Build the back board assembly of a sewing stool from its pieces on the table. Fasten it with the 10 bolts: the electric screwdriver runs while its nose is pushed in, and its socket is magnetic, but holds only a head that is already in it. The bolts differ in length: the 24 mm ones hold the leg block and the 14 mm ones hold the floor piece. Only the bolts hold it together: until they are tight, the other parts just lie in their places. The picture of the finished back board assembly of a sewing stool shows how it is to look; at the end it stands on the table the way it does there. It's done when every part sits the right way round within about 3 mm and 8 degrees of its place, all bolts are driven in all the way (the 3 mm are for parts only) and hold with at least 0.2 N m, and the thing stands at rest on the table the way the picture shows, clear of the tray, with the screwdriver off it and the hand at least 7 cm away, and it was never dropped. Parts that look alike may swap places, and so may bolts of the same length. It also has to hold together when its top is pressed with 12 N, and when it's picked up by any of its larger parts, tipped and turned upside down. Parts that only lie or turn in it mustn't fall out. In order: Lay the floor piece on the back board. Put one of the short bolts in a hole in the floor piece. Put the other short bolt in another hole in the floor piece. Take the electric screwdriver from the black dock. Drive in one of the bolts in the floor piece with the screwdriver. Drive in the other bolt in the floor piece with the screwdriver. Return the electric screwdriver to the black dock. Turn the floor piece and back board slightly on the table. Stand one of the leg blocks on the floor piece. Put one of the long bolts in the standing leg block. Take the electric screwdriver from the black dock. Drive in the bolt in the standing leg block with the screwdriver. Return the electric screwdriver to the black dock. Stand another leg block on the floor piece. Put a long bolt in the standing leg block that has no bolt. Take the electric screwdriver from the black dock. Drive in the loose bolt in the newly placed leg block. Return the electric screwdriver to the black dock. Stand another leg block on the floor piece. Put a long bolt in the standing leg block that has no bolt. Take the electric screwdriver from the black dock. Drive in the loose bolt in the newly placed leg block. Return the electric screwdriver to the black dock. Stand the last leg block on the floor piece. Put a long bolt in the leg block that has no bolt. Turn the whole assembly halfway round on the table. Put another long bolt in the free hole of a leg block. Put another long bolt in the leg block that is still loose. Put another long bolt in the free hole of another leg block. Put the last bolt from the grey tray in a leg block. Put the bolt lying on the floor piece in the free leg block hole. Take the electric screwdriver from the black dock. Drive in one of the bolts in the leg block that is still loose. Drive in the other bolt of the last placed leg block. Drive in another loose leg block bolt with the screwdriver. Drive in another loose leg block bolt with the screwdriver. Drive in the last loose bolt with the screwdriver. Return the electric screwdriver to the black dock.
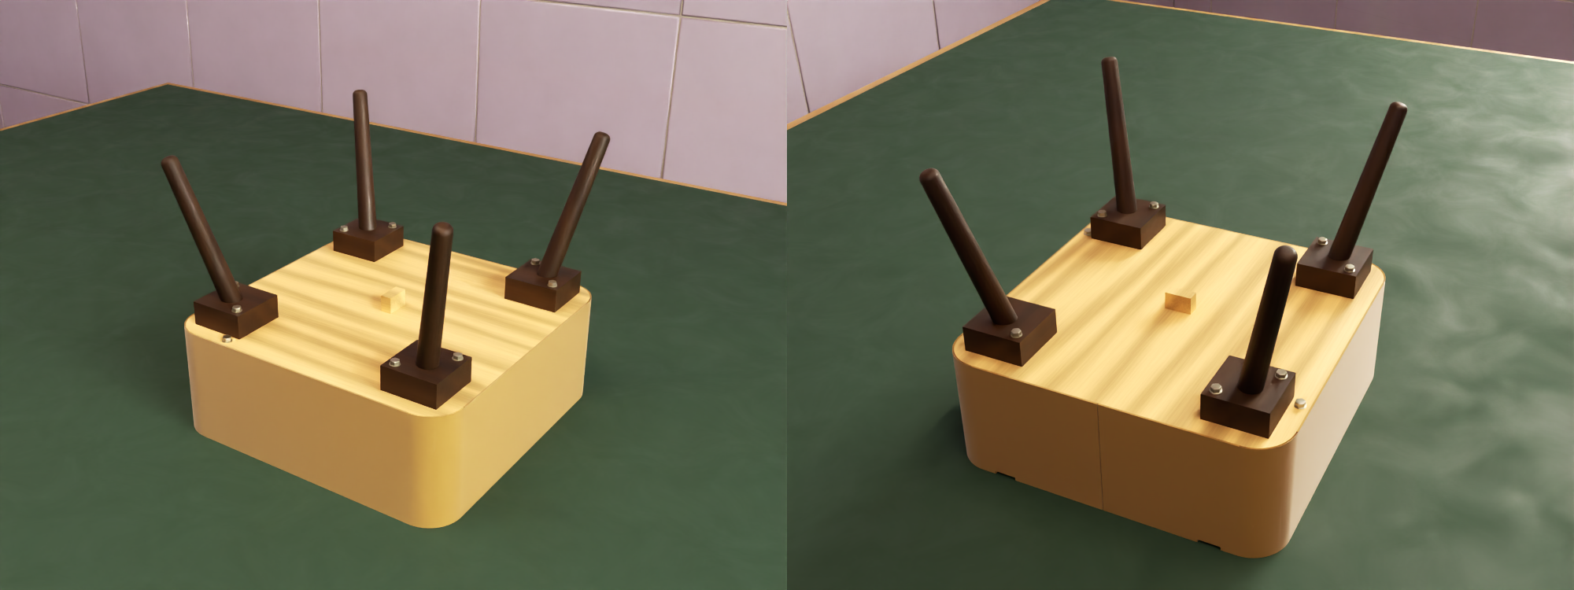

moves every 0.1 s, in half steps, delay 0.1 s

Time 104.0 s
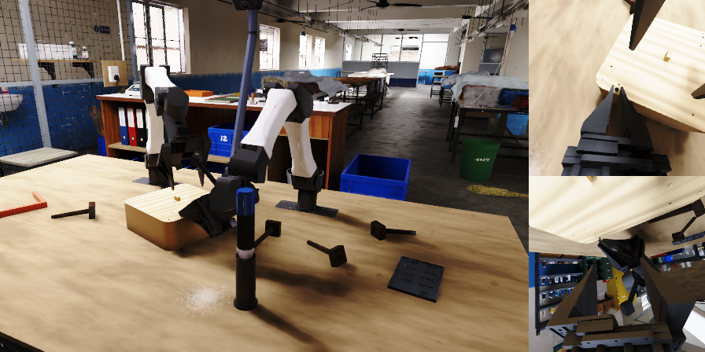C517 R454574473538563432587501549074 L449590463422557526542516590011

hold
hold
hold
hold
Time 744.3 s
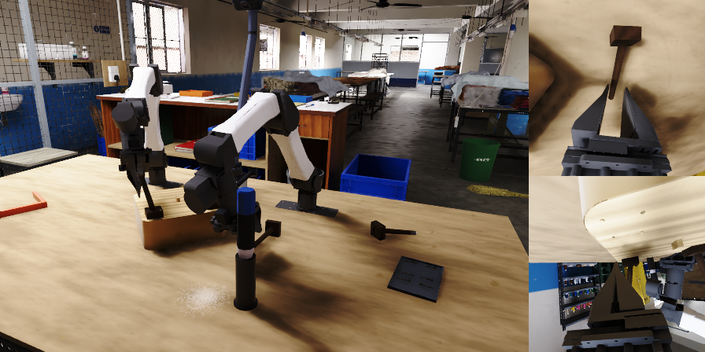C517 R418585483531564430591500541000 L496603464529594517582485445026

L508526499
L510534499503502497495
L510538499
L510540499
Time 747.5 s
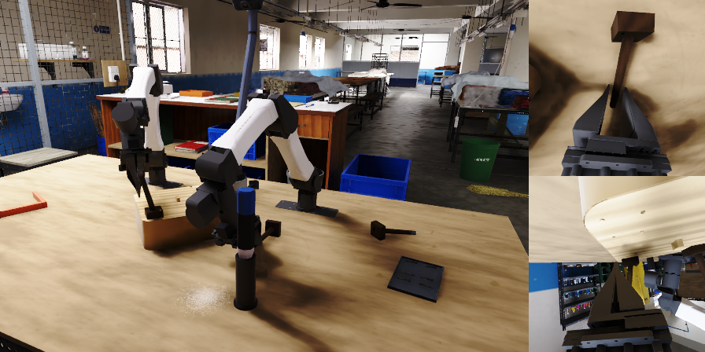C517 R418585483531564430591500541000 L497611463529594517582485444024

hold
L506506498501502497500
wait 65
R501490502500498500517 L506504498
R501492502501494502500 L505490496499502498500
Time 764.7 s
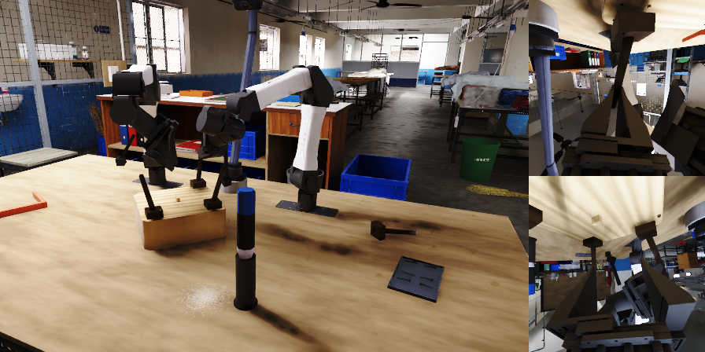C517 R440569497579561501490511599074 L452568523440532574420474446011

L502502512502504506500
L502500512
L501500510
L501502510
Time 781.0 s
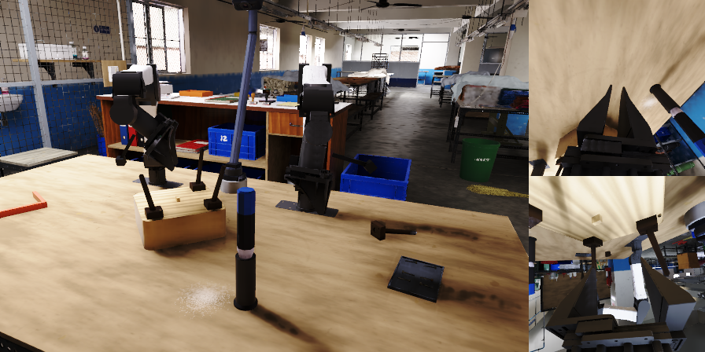C517 R440569497579561501490511599074 L539584442490597479465477409017

L604544453505482477500
L605544456507482476500
L608544464509484478500
L609546472509484478500
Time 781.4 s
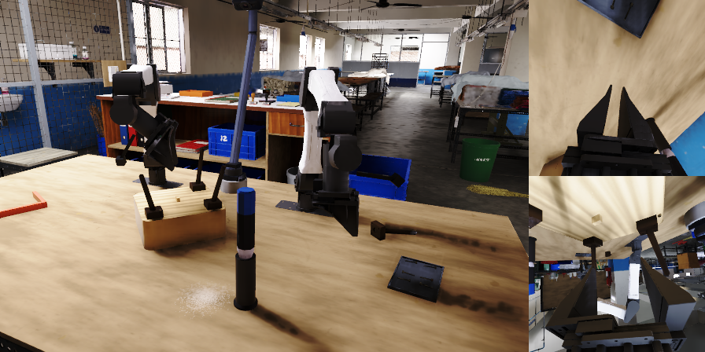C517 R440569497579561501490511599074 L555592435505598482472484405017

L608546481510484480500
L598546489510486481500
L585544495509488484500
L566544502509492488500
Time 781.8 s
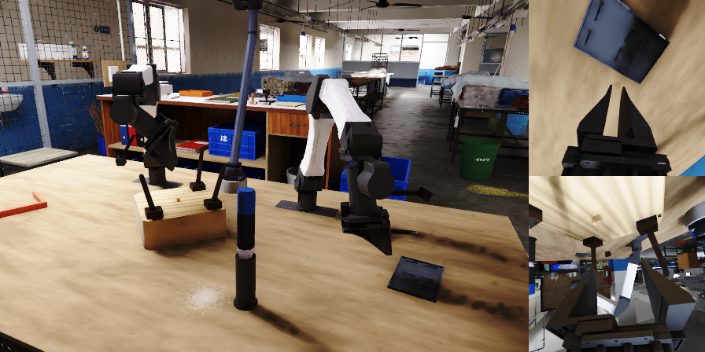C517 R440569497579561501490511599074 L574600432518598490480494402017

L547542507507494491500
L527532505
L514522504
hold
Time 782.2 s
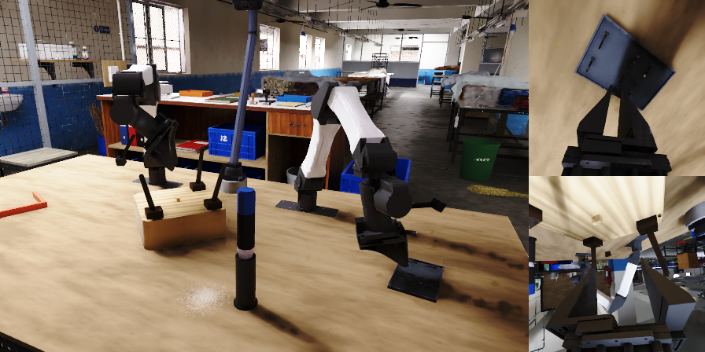C517 R440569497579561501490511599074 L583606432524597494485498401017

L505516509
L505516509506500500500
L505514509
hold
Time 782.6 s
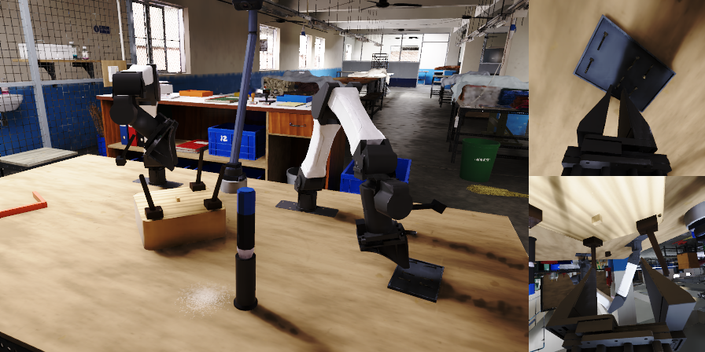C517 R440569497579561501490511599074 L583607432524597494485498401017

hold
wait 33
L504508505504500499496
L503506501
L498504494501500497500
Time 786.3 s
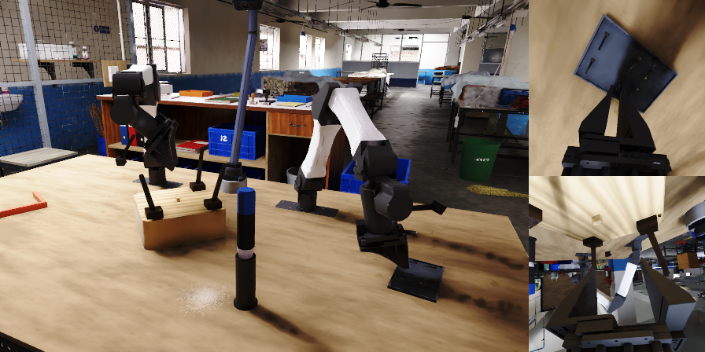C517 R440569497579561501490511599074 L583608433524597495485498401013

L497504491499498498500
L499506490499494498500
L497512492
L495516498501496497500
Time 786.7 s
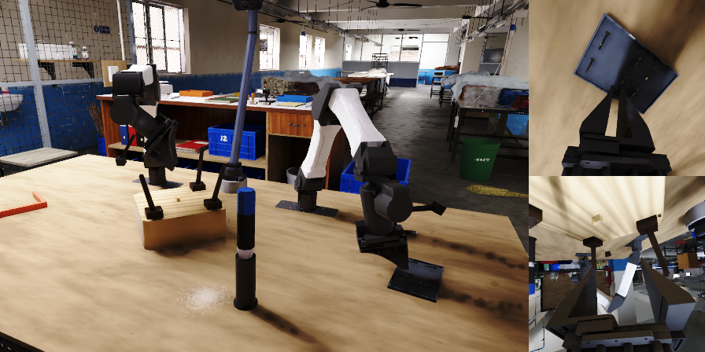C517 R440569497579561501490511599074 L582608432524597495486498401013

L496516501501498497500
L499520503
L500522506
L499522509506498500500
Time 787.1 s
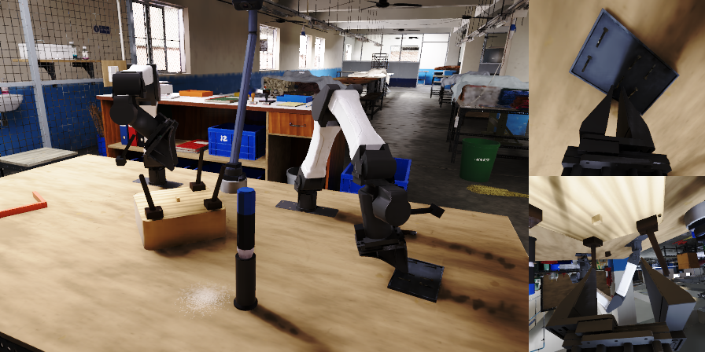C517 R440569497579561501490511599074 L582610432525597495487498401013

L497520510
hold
L498514507504500501500
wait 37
L498514507504500501487
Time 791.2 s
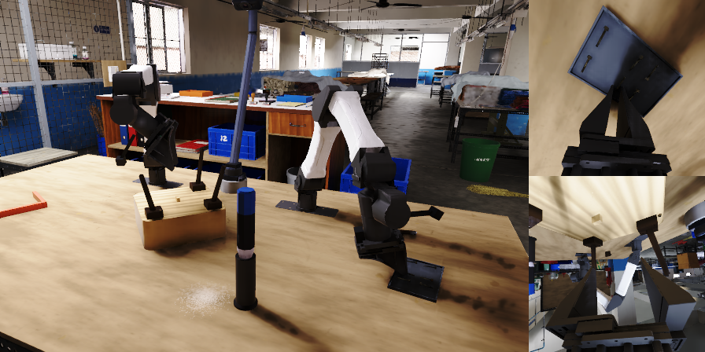C517 R440569497579561501490511599074 L582611432525597495488498401013

hold
L496516508
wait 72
L496512508
L496496501503500501500
L499476496498500501500
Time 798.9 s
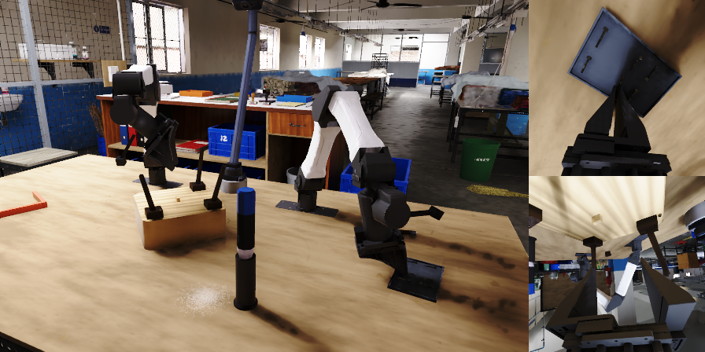C517 R440569497579561501490511599074 L582611432525597495488498401006

L496458495496500501500
L491442493492500503500
L483422500487500507500
L472408510484498510500
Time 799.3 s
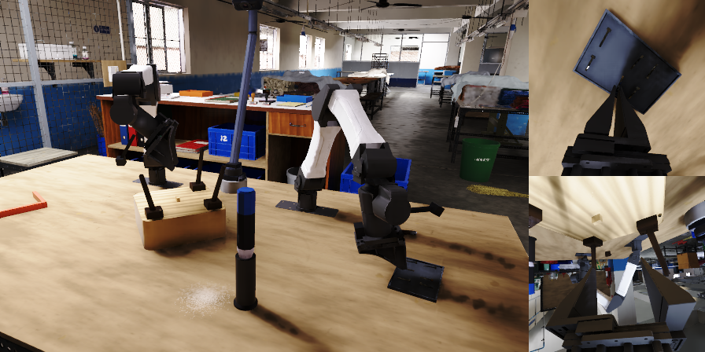C517 R440569497579561501490511599074 L581606433523597496487499401006

L459404527482498515500
L450408543483498519500
L445414555483496523500
L442422565485496524500
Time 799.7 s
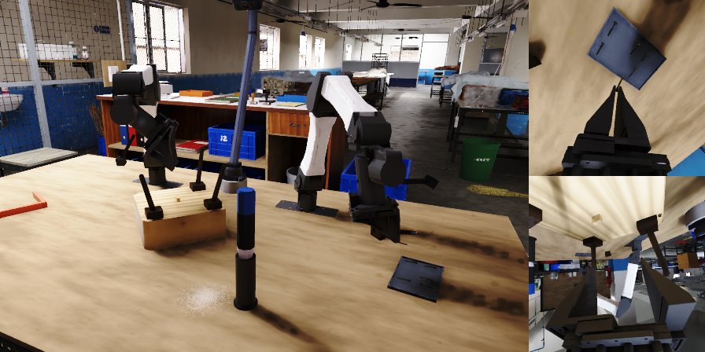C517 R440569497579561501490511599074 L574589438514598486489487401006

L440430564487498524500
L438440560487498524500
L426452549485498524500
L409462536484498527500
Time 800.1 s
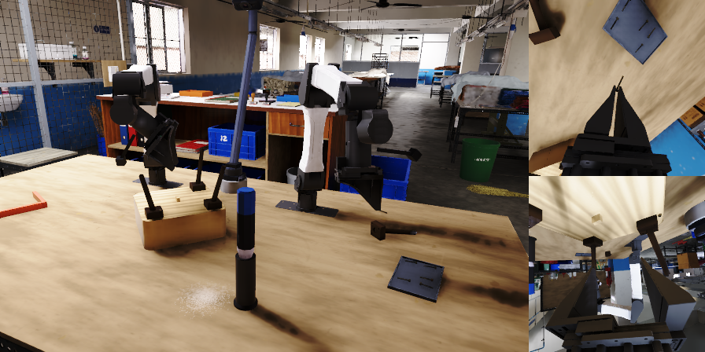C517 R440569497579561501490511599074 L563576448500597476493476403006

L394474518485500529500
L386482508483500531500
L384486509486500533500
L382486514489502534500
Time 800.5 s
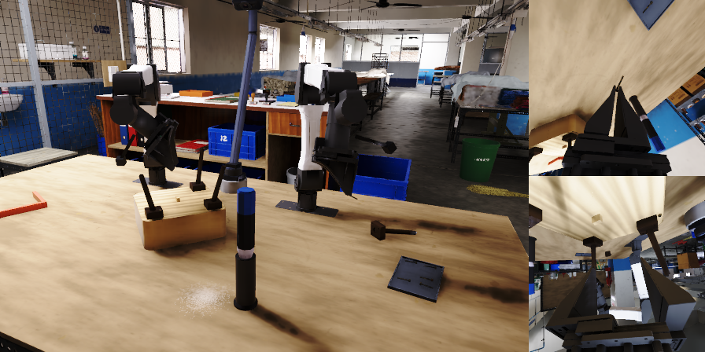C517 R440569497579561501490511599074 L547572450485593467498466406006

L385486522493504534500
L389488529497506533500
L391488539499506534500
L389488546502506535500
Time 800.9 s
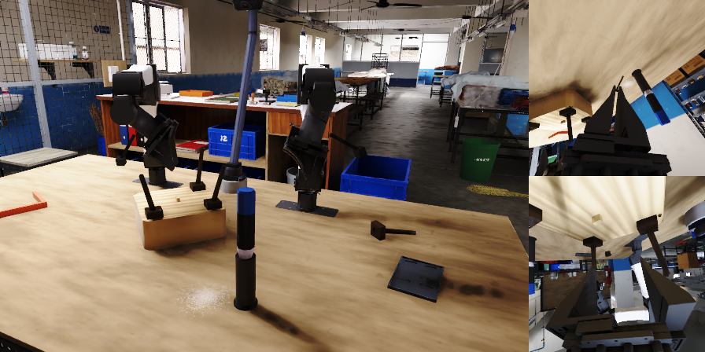C517 R440569497579561501490511599074 L526569453466586463504462408006

L390486554504508537500
L394486561508510535500
L399484568512512534500
L403480575515514535500
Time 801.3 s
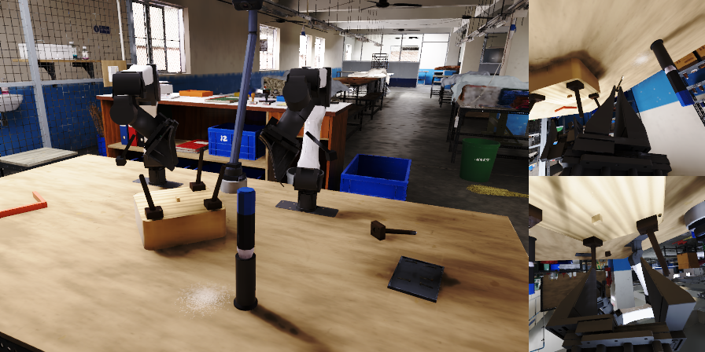C517 R440569497579561501490511599074 L506566463446577467507465406006

L412480580516516533500
L421480583518516532500
L428482591521518529500
L433482598525520527500
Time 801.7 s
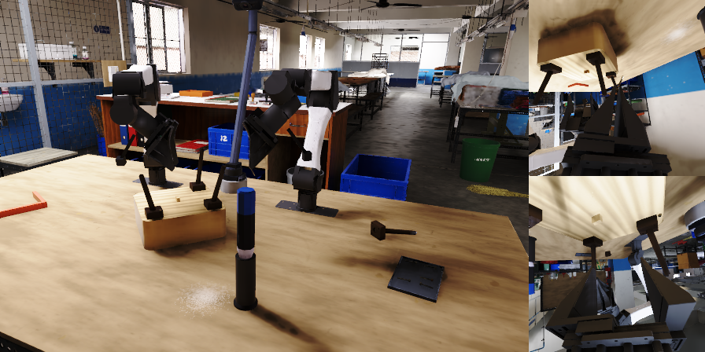C517 R440569497579561501490511599074 L488562478426565482504478403006

L439484602526522527500
L444486600528522526500
L444502588530524523500
L438518571533526520500
